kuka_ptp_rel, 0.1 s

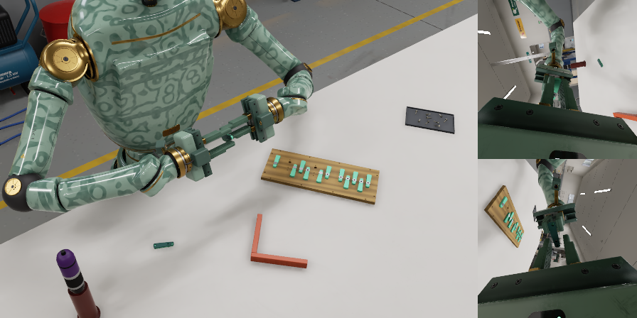R joints 57 45 -53 116 142 -41 10, 458 -11 975, 0 100 0, -41 0 91, 24. L joints 43 37 -37 121 126 -54 27, 431 8 961, -3 -100 -4, 40 2 -92, 13. Torso joints 209. Base. Camera 1151 -513 1704, -58 45 -68, 61 79 1

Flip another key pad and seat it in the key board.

R: PTP_REL {A1 -0.12, A2 0.12, A3 0.17, A4 -0.02, A5 0.21, A6 -0.20, A7 -0.09}
R: GRIP(24.3)
L: PTP_REL {A1 -0.03, A2 0.09, A3 0.08, A4 0.00, A5 0.15, A6 -0.07, A7 -0.06}
L: GRIP(9.1)
